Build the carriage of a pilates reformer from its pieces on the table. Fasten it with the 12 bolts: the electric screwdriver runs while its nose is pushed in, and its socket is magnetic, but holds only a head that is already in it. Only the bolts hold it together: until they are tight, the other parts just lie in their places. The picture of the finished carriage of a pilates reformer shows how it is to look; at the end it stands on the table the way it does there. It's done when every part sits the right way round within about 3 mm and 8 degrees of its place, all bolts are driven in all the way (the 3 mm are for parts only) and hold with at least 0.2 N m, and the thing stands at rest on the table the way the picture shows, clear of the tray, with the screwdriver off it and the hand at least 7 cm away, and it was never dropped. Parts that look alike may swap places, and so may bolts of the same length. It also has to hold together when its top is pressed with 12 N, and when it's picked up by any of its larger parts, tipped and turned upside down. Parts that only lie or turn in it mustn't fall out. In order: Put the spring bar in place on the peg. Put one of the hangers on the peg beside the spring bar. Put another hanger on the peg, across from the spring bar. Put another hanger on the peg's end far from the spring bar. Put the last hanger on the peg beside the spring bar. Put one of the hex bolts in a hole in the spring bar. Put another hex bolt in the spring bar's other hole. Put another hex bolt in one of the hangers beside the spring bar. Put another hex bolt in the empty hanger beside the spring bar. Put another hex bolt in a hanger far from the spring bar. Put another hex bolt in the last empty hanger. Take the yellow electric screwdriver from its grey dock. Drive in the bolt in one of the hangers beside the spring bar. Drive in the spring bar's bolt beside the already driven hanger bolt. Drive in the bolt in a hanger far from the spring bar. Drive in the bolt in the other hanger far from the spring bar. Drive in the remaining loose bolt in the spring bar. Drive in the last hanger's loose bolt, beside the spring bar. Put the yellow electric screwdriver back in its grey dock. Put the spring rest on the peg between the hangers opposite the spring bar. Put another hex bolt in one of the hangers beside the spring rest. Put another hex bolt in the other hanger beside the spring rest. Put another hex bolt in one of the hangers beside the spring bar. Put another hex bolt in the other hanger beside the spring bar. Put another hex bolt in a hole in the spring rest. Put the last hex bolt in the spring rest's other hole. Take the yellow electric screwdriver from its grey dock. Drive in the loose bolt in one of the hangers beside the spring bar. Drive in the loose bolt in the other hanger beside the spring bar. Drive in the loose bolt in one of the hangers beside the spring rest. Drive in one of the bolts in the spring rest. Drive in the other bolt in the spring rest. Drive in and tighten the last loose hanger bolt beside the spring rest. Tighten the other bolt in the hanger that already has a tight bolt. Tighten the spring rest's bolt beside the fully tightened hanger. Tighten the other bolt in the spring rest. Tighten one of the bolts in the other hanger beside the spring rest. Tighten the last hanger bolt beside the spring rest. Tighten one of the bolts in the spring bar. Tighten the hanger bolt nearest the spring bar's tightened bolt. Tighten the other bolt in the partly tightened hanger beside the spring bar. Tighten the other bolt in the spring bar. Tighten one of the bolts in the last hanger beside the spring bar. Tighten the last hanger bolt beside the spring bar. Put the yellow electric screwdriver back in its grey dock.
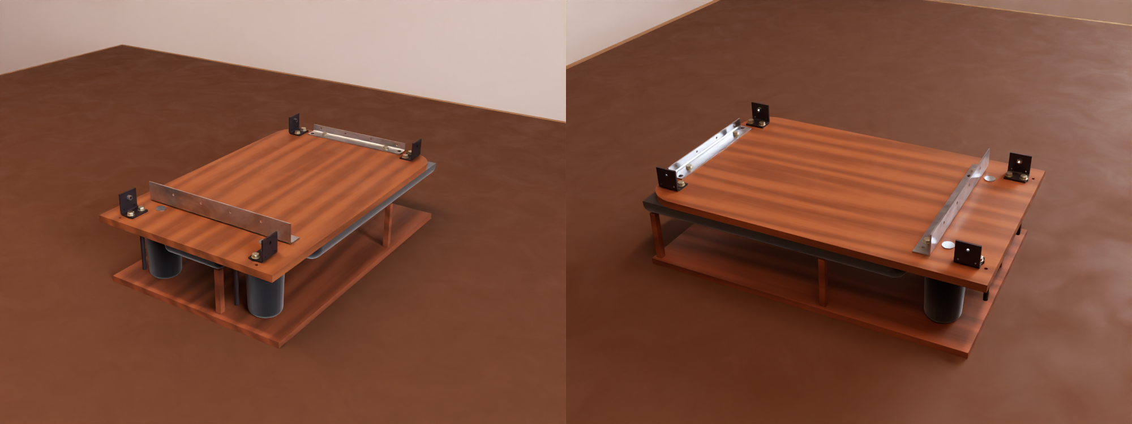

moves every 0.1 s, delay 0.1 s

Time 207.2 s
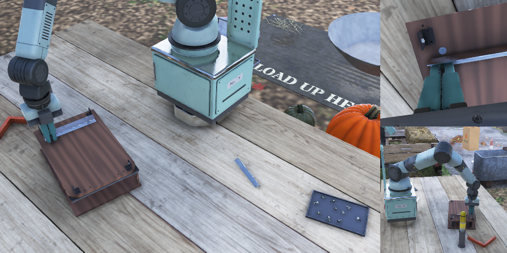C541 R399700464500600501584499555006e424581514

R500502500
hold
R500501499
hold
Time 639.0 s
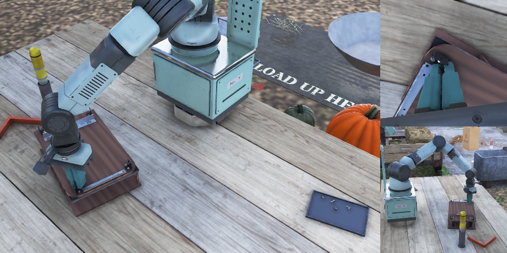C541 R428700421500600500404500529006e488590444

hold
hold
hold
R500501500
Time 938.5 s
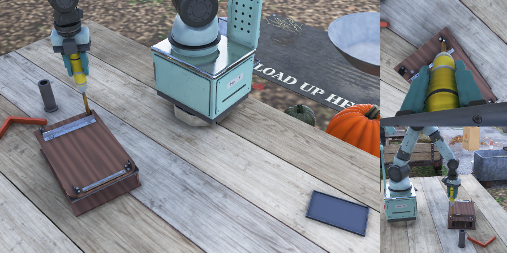C541 R421662491500600501599500511034e468541517

hold
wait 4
R500497500500502500500
R499495500500505500500
R497494503500505500500
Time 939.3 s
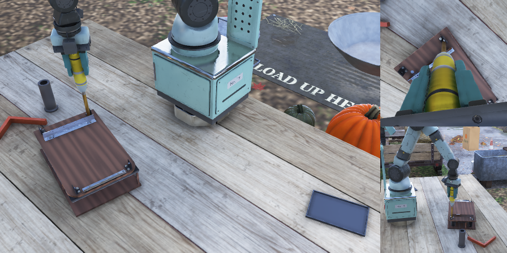C541 R421661491500600501599500510034e468541516

R494496506
R494499507
R497502505
R500503503
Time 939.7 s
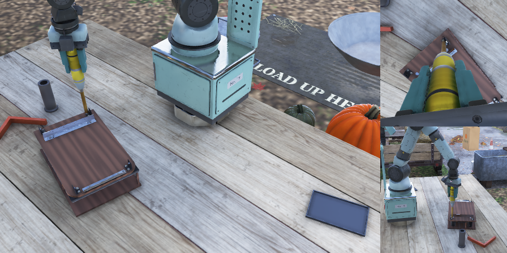C541 R419660493500600501600500506034e468540517

R501503502
R500503501
R500504500
R500505500
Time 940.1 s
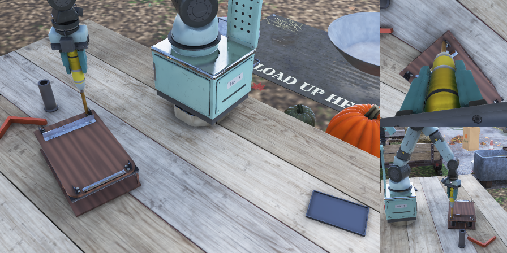C541 R419661494500600501600500506034e467541517

R500506500
R500506500
R501505500500500500500
hold
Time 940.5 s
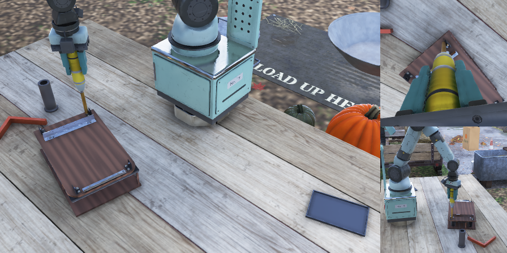C541 R419663494500600501600500506034e466541517

R501503499
hold
R501504500
hold
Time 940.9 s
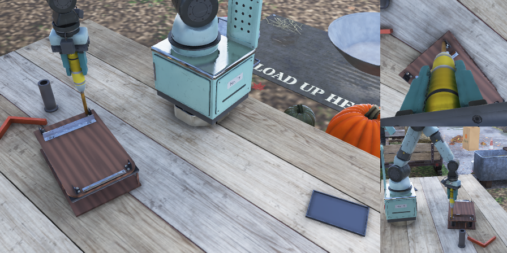C541 R419663494500600501600500506034e466541516

R500503500
hold
R500503499
hold
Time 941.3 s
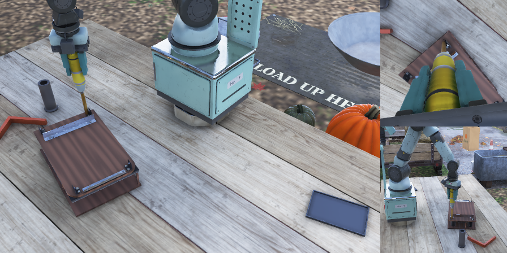C541 R419663494500600501600500506034e466541516

hold
R500503500
hold
hold
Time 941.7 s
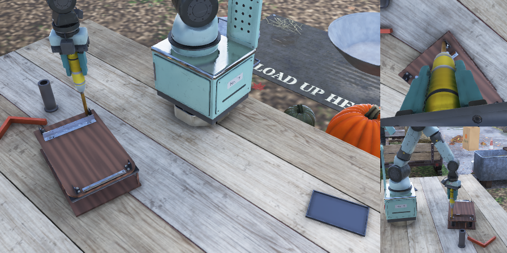C541 R419663494500600501600500507034e466541516

hold
R501502500
R501500500
R500499500500499500500
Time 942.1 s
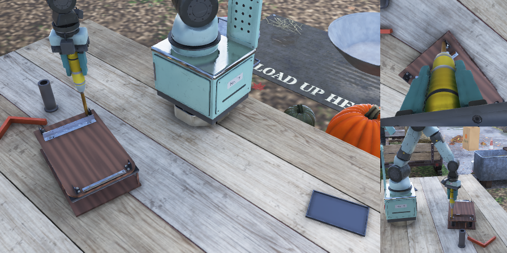C541 R419663494500600501600500506034e466541516

R500498500500496500500
R500498500500495500500
R500496500
hold
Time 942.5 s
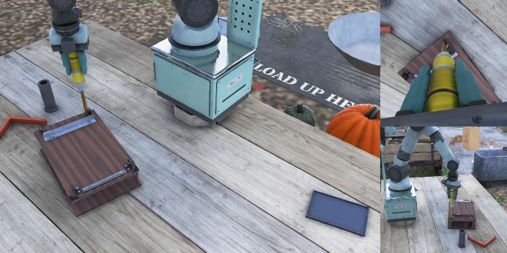C541 R419662494500600501599500510034e467541517

R500496500
hold
hold
hold
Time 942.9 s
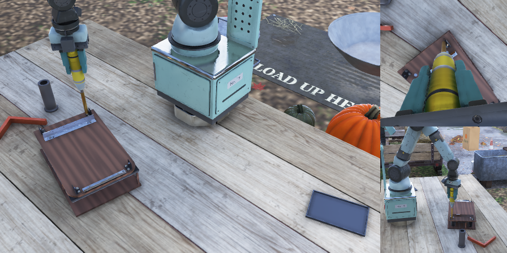C541 R419662494500600501599500511034e467541517

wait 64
R499497499
R498494499
R497488499
R496483500
R495477500500502500500
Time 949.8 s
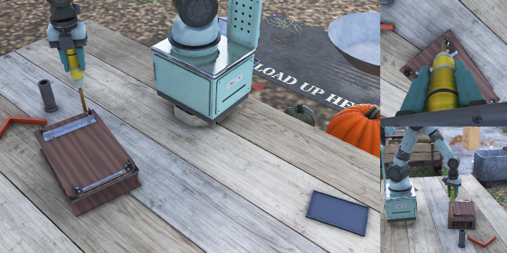C541 R418658494500600501599500511034e468540518

R493475501500505500500
R492478504500510500500
R492483507500514500500
R492488508500518500500
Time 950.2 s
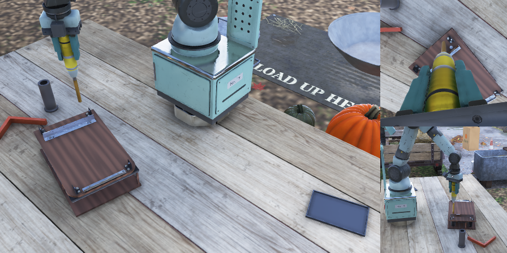C541 R415650495500600501600500501034e473538519

R491491507500519501500
R491495507500519500500
R491497507499519500500
R491498507499520500500
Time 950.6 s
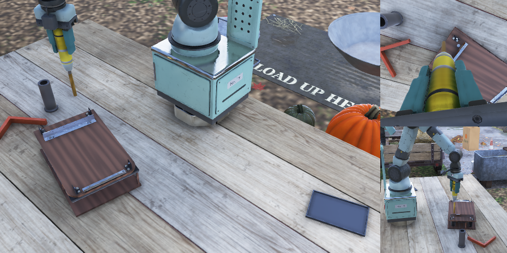C541 R412647498500600501597500475034e473538519

R491499507500520500500
R491500508500519500500
R490500508500519500500
R491499508500520500500
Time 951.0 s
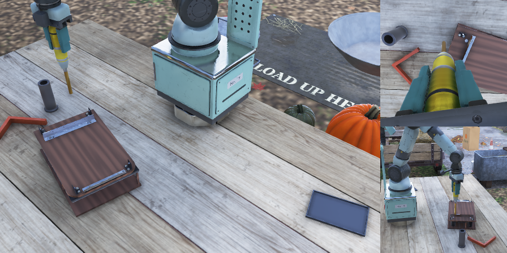C541 R408647501500600500586500449034e471539519

R492499507500519500500
R491499508500519500500
R490499508500520500500
R491499508500520500500
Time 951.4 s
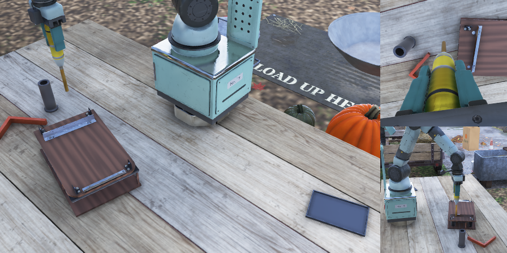C541 R404647504501600500569500427034e469540519

R491499507500519501500
R490499507500520500500
R490498507500520500500
R490499508500519500500
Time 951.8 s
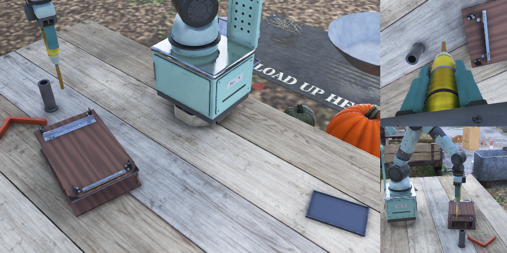C541 R400647507501600500545500411034e467541518

R491499508500519500500
R491500508500519500500
R490499507500520500500
R491500507500519500500
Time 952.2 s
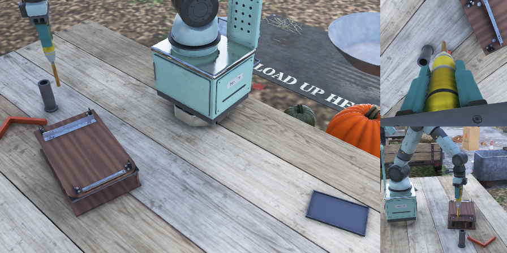C541 R396647510501600500519500402034e464542517

R491499507500519500500
R491499508500520500500
R491498508500520500500
R491499508500519501500
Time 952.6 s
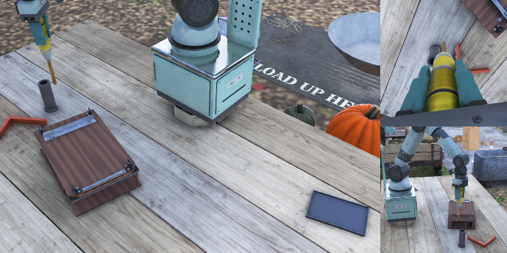C541 R393647513501600500491500400034e462544516

R490499507500519501500
R490499507500519500500
R490499508500519500500
R491500508500520500500
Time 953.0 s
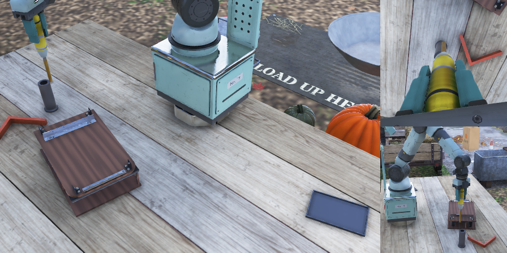C541 R389647517501600500464500407034e459545516

R491499507499520500500
R491499507500519500500
R490498508500519500500
R490499507500519500500
